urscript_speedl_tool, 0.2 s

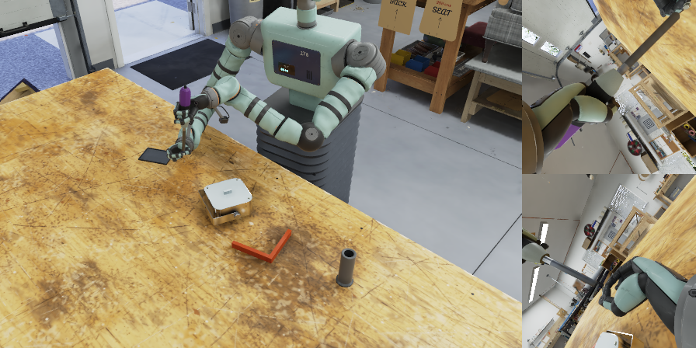R -249 878 1235, 54 -27 -80, -83 0 -56, 0, tips 15 33 90, 16 43 91, 6 36 59. L -239 715 1180, -26 9 -96, 96 9 -25, 0, tips 30 -55 86, 17 -30 59, 4 -29 59. Base. Camera 1026, 0 61 79, 100 0 0

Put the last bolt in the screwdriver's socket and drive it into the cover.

speedl(in_tool([0.000, 0.000, 0.000, 0.00, 0.00, 0.00]), a=5) # right
rq_move(255) # right
set_thumb([0.000, 0.000, 0.000]) # right
set_index([0.000, 0.000, 0.000]) # right
set_middle([0.000, 0.000, 0.000]) # right
speedl(in_tool([-0.057, -0.003, -0.002, 0.00, 0.00, 0.00]), a=5) # left
rq_move(255) # left
set_thumb([0.000, 0.000, 0.000]) # left
set_index([0.000, 0.000, 0.000]) # left
set_middle([0.000, 0.000, 0.000]) # left
set_base([0.000, 0.000, 0.00])
